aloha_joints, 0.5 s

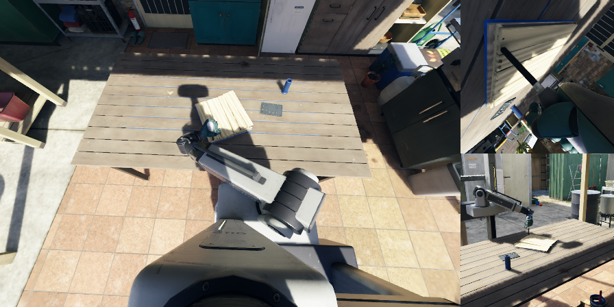R joints -57 65 47 -73 -92 16, 446 230 140, 19 -98 -10, 93 21 -29, 0, tips 36 65 102, 18 32 74, 5 29 74, -9 26 69, -20 27 70. Torso joints 690. Base. Camera 6 175 884, 36 1 -93, 3 -100 0
[-0.992, 1.135, 0.047, -1.266, -1.605, 0.285, 0.00, 0.036, 0.065, 0.102, 0.018, 0.032, 0.074, 0.005, 0.029, 0.074, -0.009, 0.026, 0.069, -0.020, 0.027, 0.070, 0.690, 0.000, 0.000, 0.000]

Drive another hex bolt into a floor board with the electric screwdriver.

[-0.979, 1.141, 0.050, -1.249, -1.611, 0.282, 0.00, 0.034, 0.069, 0.100, 0.019, 0.031, 0.073, 0.005, 0.029, 0.073, -0.009, 0.029, 0.053, -0.017, 0.028, 0.053, 0.690, 0.000, 0.000, 0.000]
